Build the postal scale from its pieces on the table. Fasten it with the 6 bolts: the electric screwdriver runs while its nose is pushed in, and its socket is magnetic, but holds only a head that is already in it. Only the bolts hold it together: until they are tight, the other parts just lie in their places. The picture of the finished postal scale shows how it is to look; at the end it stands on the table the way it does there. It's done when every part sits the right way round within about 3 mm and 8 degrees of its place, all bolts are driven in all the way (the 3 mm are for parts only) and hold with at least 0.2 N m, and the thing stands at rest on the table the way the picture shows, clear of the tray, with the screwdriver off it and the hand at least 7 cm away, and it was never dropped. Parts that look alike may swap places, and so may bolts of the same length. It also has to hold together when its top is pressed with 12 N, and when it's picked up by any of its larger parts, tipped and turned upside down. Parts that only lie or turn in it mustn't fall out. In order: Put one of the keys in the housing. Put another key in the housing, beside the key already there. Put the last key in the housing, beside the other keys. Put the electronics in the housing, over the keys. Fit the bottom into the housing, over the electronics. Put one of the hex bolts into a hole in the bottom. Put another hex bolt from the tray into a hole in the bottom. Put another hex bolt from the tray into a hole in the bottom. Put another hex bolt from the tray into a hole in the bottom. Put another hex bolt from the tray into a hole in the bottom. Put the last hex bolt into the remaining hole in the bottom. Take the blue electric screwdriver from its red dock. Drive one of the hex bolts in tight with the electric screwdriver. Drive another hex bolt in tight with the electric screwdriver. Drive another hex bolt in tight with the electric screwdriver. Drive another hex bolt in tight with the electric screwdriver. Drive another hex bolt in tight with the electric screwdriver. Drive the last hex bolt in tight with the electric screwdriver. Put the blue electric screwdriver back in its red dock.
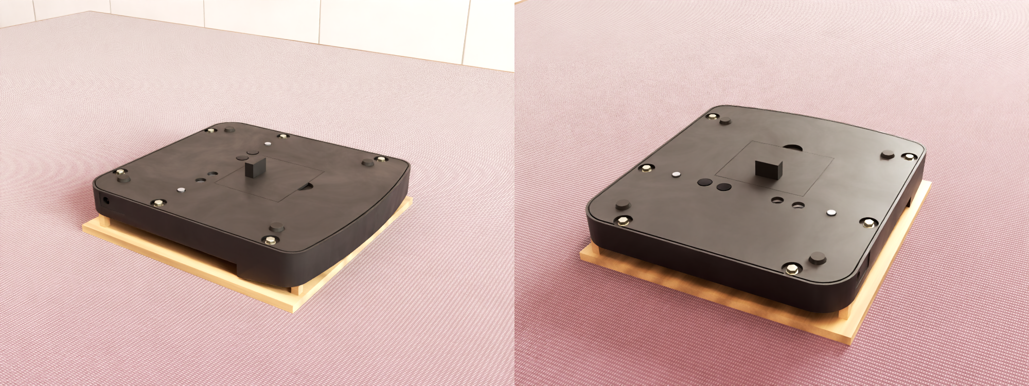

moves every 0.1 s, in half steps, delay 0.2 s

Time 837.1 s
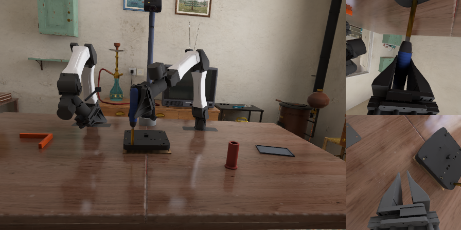C513 R426577519553575541584463459018 L463561474446544428581504442030

L489482486491500505500
L488470482495502515500
L489466480504506530500
L495466476511508540500
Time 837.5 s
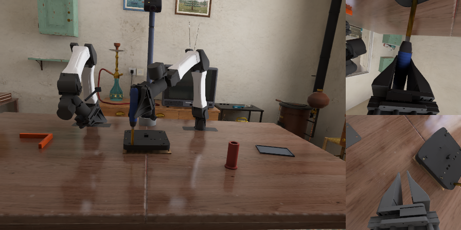C513 R426577519553575541584463459018 L463560474446543428581505442030

L499466473515508546500
L499466473517508547500
L498470475516508544500
L498470475516508544500
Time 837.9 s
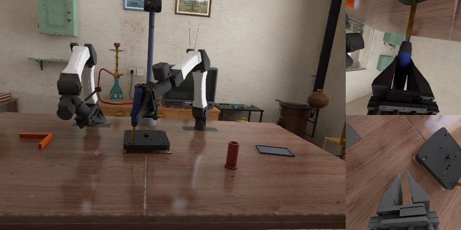C513 R426577519553575541584463459018 L466560471441542431580519443030

L500472476516508544500
L506478472514504541500
L512484468512502536500
L511486470
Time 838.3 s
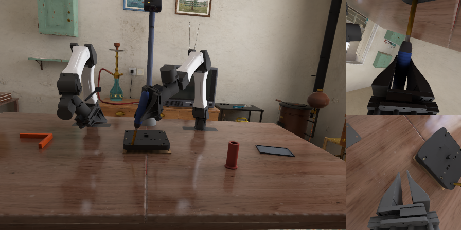C513 R426577519553575541584463459018 L470561468435540435576536446030

L504482476501502522500
L497480481
hold
hold
